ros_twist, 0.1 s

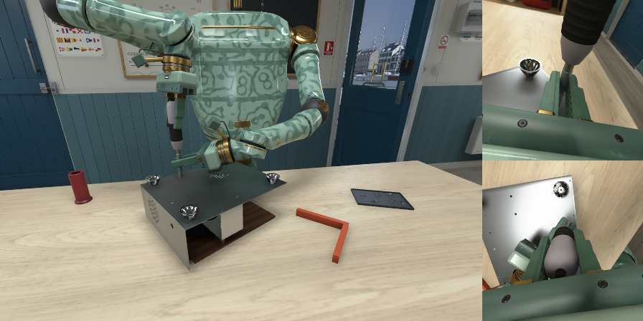R 396 -211 255, 11 -15 -98, -79 -61 0, 31. L 393 -212 148, -19 -95 -25, -98 20 0, 10. Base. Camera 980 -120 364, -93 13 -35, 14 99 -1

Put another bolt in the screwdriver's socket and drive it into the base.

right_twist: {linear: {x: 0.000, y: 0.000, z: 0.000}, angular: {x: 0.00, y: 0.00, z: 0.00}}
right_gripper: {position: 0.021}
left_twist: {linear: {x: 0.000, y: 0.000, z: 0.000}, angular: {x: 0.00, y: 0.00, z: 0.00}}
left_gripper: {position: 0.000}
cmd_vel: {linear: {x: 0.000, y: 0.000}, angular: {z: 0.00}}
